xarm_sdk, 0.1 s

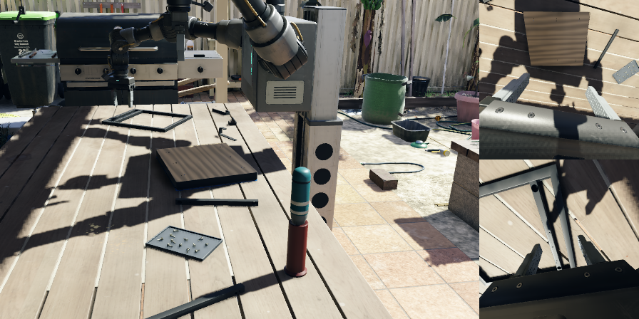R 615 -535 65, 0 0 -100, 88 -47 0, 70. L 356 154 370, 0 0 -100, -1 100 0, 110. Base. Camera 363 1539 543, -12 -93 -34, -99 13 2
right.set_servo_cartesian([615.2, -534.5, 64.6, -179.8, -0.1, 62.1])
right.set_gripper_position(541)
left.set_servo_cartesian([356.2, 154.0, 370.1, 180.0, -0.1, -179.6])
left.set_gripper_position(850)
base.move(0.0, 0.0, 0.0)

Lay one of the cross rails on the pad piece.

right.set_servo_cartesian([613.0, -534.5, 53.5, -180.7, 0.1, 61.8])
right.set_gripper_position(703)
left.set_servo_cartesian([356.2, 154.1, 370.1, 180.0, -0.1, -179.6])
